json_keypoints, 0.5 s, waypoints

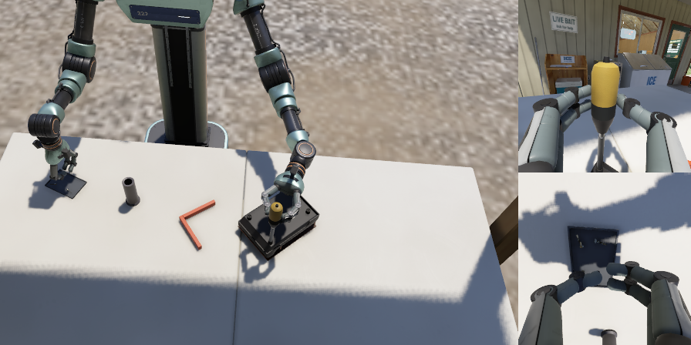R 546 -299 804, 1 4 -100, -96 28 0, 5, tips 0 -12 130, 12 10 130, -12 10 131. L 768 394 994, 94 -35 1, -35 -94 0, 30, tips 0 23 144, 12 -24 146, -12 -24 146. Base. Camera 1479 285 2164, -59 4 -81, -3 100 7
{"right": {"points": [543.9, -303.4, 923.6, 557.7, -302.3, 803.7, 533.5, -295.3, 803.7], "thumb": [0.0, -11.9, 129.6], "index": [11.5, 10.4, 130.3], "middle": [-11.5, 10.3, 130.8]}, "left": {"points": [655.4, 435.9, 992.6, 759.0, 370.4, 994.2, 776.6, 417.5, 994.0], "thumb": [0.0, 23.2, 144.2], "index": [11.5, -24.1, 145.8], "middle": [-11.5, -24.2, 146.1]}, "base": [0.0, 0.0, 0.000]}

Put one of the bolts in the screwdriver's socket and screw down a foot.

{"right": {"points": [543.9, -303.5, 923.8, 557.6, -302.3, 803.9, 533.6, -295.3, 803.9], "thumb": [0.0, -11.8, 129.5], "index": [11.5, 10.3, 130.3], "middle": [-11.5, 10.2, 130.9]}, "left": {"points": [655.2, 435.8, 988.6, 761.4, 377.3, 990.2, 773.7, 410.3, 990.1], "thumb": [0.0, -0.5, 133.6], "index": [11.5, -5.7, 139.7], "middle": [-11.5, -6.0, 140.0]}, "base": [0.0, -0.1, 0.000]}
